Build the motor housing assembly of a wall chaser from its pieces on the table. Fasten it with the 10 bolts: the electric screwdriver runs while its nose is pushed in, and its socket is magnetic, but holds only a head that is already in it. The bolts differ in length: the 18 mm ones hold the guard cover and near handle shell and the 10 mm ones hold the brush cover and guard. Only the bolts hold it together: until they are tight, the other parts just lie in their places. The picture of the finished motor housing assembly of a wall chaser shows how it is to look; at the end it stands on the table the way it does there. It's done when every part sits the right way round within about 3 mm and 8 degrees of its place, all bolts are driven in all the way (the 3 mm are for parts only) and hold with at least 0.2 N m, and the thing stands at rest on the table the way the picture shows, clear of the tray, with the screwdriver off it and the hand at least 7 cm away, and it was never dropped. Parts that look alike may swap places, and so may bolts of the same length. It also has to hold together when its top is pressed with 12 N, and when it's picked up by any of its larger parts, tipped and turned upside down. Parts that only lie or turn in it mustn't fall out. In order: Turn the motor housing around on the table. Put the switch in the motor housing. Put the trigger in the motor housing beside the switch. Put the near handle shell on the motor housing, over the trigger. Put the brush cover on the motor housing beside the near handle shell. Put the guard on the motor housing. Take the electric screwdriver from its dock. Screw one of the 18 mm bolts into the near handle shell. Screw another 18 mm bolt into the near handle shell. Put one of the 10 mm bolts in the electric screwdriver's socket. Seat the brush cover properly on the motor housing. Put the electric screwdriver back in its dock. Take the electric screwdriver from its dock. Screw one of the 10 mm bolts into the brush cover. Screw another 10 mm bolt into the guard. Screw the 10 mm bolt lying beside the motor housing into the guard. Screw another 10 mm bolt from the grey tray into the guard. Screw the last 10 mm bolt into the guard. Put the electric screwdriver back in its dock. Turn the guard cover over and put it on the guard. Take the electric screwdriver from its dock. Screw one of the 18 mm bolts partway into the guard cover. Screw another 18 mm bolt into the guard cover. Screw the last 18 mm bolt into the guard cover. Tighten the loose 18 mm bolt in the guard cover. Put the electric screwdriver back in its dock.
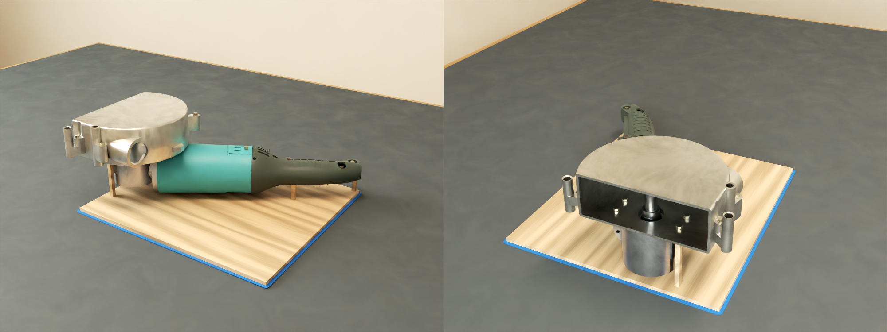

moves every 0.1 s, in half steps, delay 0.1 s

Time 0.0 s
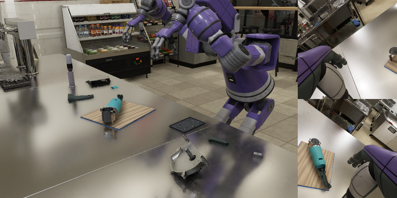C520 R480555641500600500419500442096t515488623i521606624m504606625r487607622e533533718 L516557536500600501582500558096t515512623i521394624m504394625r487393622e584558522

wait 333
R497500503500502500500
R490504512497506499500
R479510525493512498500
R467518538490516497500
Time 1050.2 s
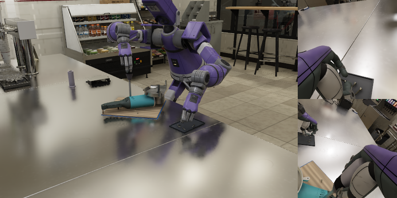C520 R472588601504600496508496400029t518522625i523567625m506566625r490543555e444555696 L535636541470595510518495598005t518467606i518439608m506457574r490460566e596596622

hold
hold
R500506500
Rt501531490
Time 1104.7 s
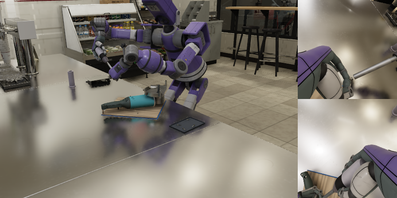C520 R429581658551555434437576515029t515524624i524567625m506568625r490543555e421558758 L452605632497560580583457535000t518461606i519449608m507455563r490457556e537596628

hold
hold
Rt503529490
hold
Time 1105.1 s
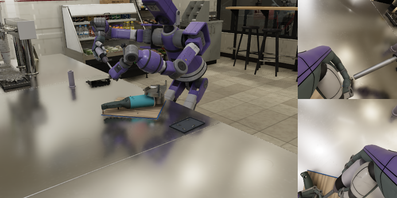C520 R429581658551555434437576515029t515523624i524567625m506568625r490543555e421558758 L452605632497560580583457535000t518461606i519449608m507455563r490457556e537596628

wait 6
R502500499i497482495
R504500499
R504500499m501486495
R503500497i497482494
R505500496
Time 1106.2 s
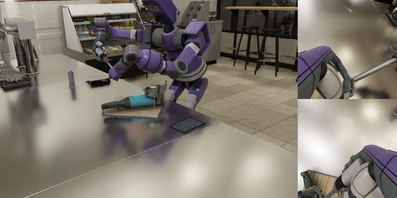C520 R430581658551555434437576515029t515524624i524568626m507569625r490543555e421558757 L452605632497560580583457535000t518461606i519449608m507455563r490457556e537596628

R505502496t504529491
R506504493 L501500502
R506506493
R508508493
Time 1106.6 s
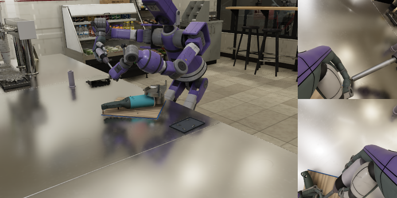C520 R431582657550555434437576515029t515524624i523568626m507568625r490543555e421559756 L452606632498560580583456536000t518461606i519449608m507455563r490457556e537596628

R510508492
R507506491 Lt502489494
R507506491
R508506493 L497494503
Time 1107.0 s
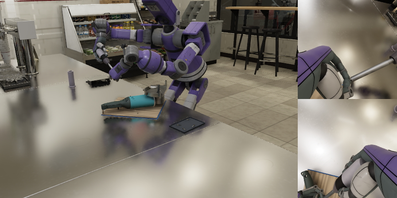C520 R431583656550555433437576515029t515524624i523568626m507568625r490543555e421559756 L452606632497560580583456536000t518461606i519449608m507455563r490457556e538596628

Rt504529490m499486495
R507504495 L498496505
R509504495t505529490
hold
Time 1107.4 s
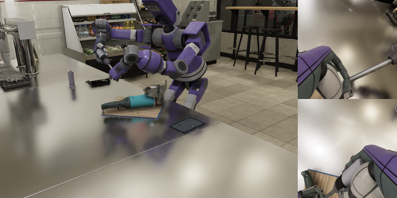C520 R432583655550555433437576515029t514524624i523567626m507568625r490543555e421559755 L453606631498560580583456536000t517461606i519449608m507455563r490457556e538596628

L495494504
hold
R505502496 Li503512491
R503500497
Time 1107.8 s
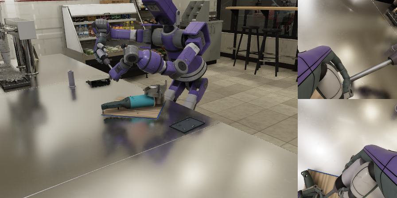C520 R432583655550555433437576515029t515524624i523568626m506568625r490543555e421559755 L452606631498560580583456536000t517461606i519449608m507455563r490457556e537596628

R502498499
R501496502
R501496502t503529491
L498496505
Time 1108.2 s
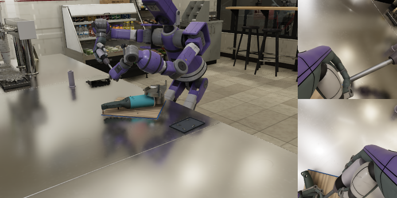C520 R431583656550555434437576515029t516524624i523568626m506568625r490543555e421559756 L452605631497560580583456535000t517461606i519449608m507455563r490457556e537596628

hold
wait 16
Li503511492
L499500504t501495497i501506496
Lt500501500i500500501
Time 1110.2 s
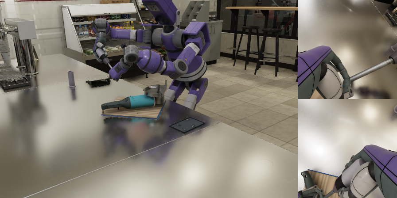C520 R431582656550555434437576515029t515524624i523568626m506568625r490543555e421559756 L452605632497560580583457535000t517461606i519449608m507455563r490457556e537596628

Ri498483495 L499498503i500499500
Lt500502500i500498500
Lt500503500i500497500
Lt500504500i499496500
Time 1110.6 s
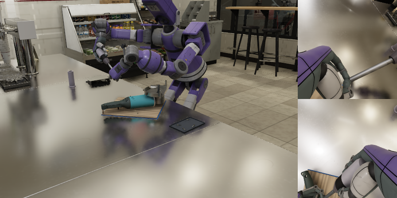C520 R431582656550555434437576515029t515524624i523568626m506568625r490543555e421559756 L452605632497560580583457535000t517463606i519448608m507455563r490457556e538596628

Lt500508501i498488500m500501505r500502504
Lt500505501i498488500m500501506r500501505
Rt502528490i498482494 Lt500502500i499493500m500500506r500501505
Li500499500m499500506r500501506
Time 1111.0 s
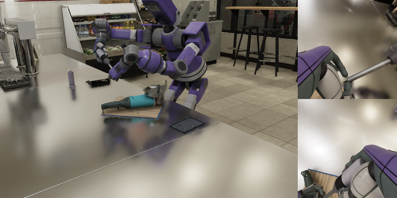C520 R431583656551555434437576515029t515524624i523568626m506569625r490543555e421559755 L452605632497560580583457535008t517469607i518437608m507456567r490459559e537596628

Li500502500m499500505r500501505
Rt503528491m499485494
Rt504528491 Lr500500502
Lm500500501
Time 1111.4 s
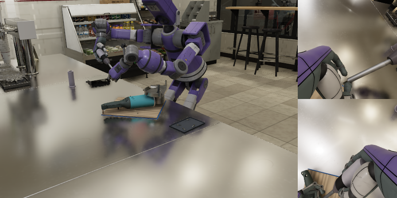C520 R432583656551555434437576515029t514524624i524568626m506569625r490543555e421559755 L452605632497560580583457535008t517469607i518436608m506457573r490460565e537596628

hold
hold
hold
hold
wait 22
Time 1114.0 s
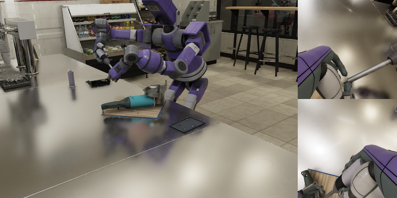C520 R431583656551555434437576515029t515524624i524568626m505568625r490543555e421559755 L452605632497560580583457535007t517469607i518437608m506457574r490460566e537596628

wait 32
R499496503 L499498498
R488488515 L503488480e505474483
R471478532 L509478456
R448482549 L533476434
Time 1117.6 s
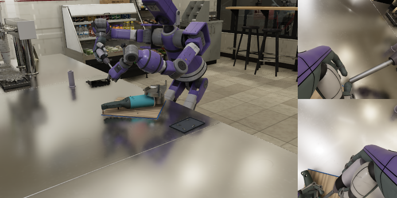C520 R431582657551555434437576515029t515524624i524568626m505568625r490543555e421559756 L452604631498560580583457535007t517469607i518437608m506457574r490460566e538594627

R430492560e509500552 L557482428
R422496565 L572490424e547484470
R423496564e510502545 L577498431
R436498553 L567502445e540498481
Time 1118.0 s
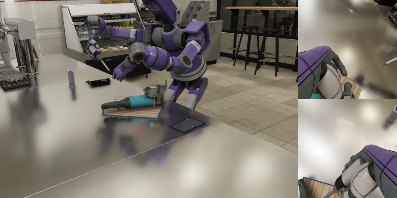C520 R417579669551555433437576515029t515524624i524568626m505568625r490543555e422559767 L463600615497560580583457536007t517469607i518437608m506457574r490460566e544588622

R450492538 L551496458
R476500517 L527502481
L510496492
hold
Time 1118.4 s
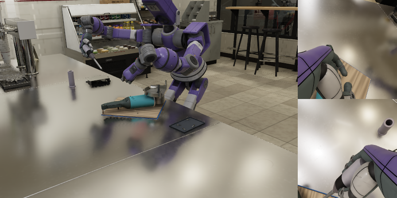C520 R406579677551555434437576515029t515524624i524568626m505568625r490543555e423560771 L474600606497560580583457536007t517469607i518437608m506457574r490460566e551588619

R500500500
hold
hold
hold
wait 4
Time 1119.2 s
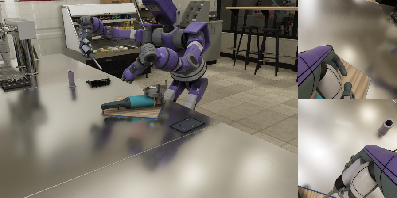C520 R406579677551555434437576515029t515524624i524568626m505568625r490543555e423560771 L474600606497560580583457536007t517469607i518437608m506457574r490460566e551588619

hold
hold
hold
hold
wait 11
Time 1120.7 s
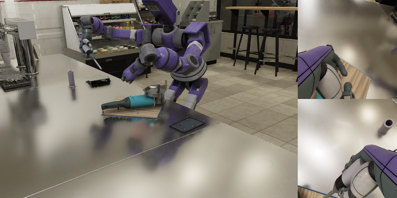C520 R406579677551555434437576515029t515524624i524568626m505568625r490543555e423560771 L474600606497560580583457535007t517469607i518437608m506457574r490460566e551588619

hold
hold
hold
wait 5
R501494502 L502500499
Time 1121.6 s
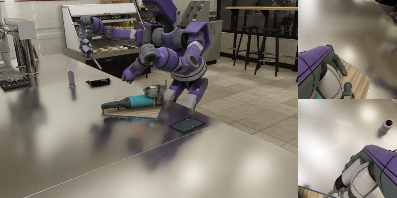C520 R406579677551555434437576515029t515524624i524568626m505568625r490543555e423560771 L474600606497560580583457535007t517469607i518437608m506457574r490460566e551588619

R501482502 L508498497496500499500
R506468500499498503500 L515494494493498498500
R523452492498488507500e498480490 L522488490490496497500
R541450479496476512500 L527486486489496498500e526496490
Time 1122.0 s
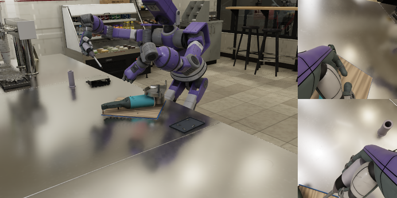C520 R408573677552556435435575512029t515524624i524568626m505568625r490543555e423558770 L477599605497564577582457539007t517469607i518437608m506457574r490460566e554587618

R565468461492462520500e496486478 L530484483484496497500
R580492451491452527500 L534484481482494496500e532498488
R590496450488448530500i498482494e495492476 L538478482480494499500
R593504451490446531500 L543486482482494496500e537500491
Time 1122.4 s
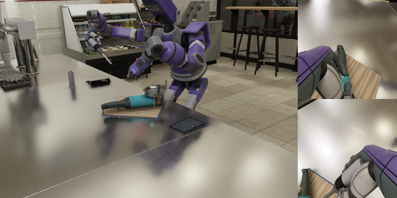C520 R425570668560563450423561484029t515524624i524568626m505568625r490543555e422557764 L484596601496574568579461547007t517469607i518437608m506457574r490460566e561586616

R586498449489448529500e496490461 L539480479480496497500
R586502449491448529500i497482494 L538486482480496497500
R591494447488446530500 L539478479480494497500
R594498448488446530500 L541482479482494496500
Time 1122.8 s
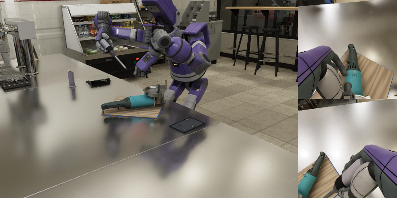C520 R445570657560574470425540448029t515524624i524567626m505568625r490543555e421555753 L493592596495583555576468556007t517469607i518437608m506457574r490460566e569585614

R587496447489448528500 L539482479480494497500
R586492445489448528500e507482427 L537482480480494497500
R585494447489450529500 L537484480480496497500
R588496449489448529500 L537484480480496497500
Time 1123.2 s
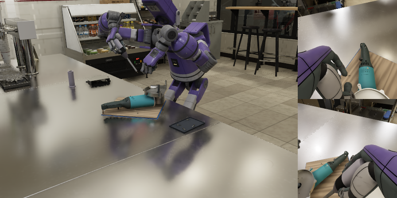C520 R461570648553583484441522422029t515524624i524567626m505568625r490543555e422553742 L500589592495590543573474563007t517469607i518437608m506457574r490460566e574583614

R590496448489448529500 L537482478482494496500
R591494447489448529500e529480417 L537480478482494496500
R595496450489446529500 L539482479479494495500
R595496450488446530500t503528491 L541484479479494495500
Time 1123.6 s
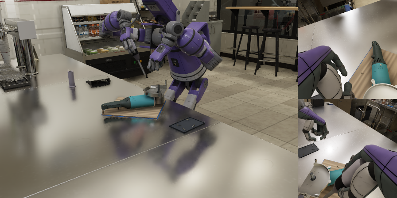C520 R483570636535594496478504402029t515524624i524567626m505568625r490543555e429549719 L509585586496596527569483570007t517469607i518437608m506457574r490460566e583579614

R594496453488448530500 L543484478480494497500
R590494454489448529500e554480427 L541484479480494497500
R594494453489448529500 L538484482480494497500e533494503
R583504455490454525500t502528491 L533484486482496498500
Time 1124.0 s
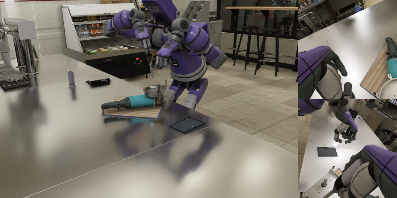C520 R500570627515599499514497401029t515523624i524567625m505568625r490543555e437546706 L517583582498599514566491575007t517469607i518437608m506457574r490460566e588579615

R557530470491468516500 L529484487485496499500
R531558486495482510500 L524492489489496498500
R511548496 L517490489490496497500
R503530501 L514492493493498498500
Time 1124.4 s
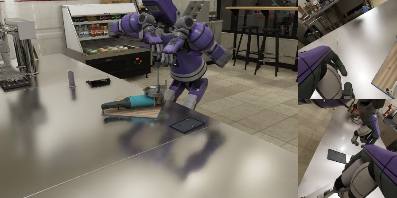C520 R511578621504600496535495406029t515523624i524567625m505568625r490543555e446547696 L523580578499600503564498577007t517469607i518437608m506457574r490460566e595577616

R499514503
R501506502 L503498501
hold
R499500503
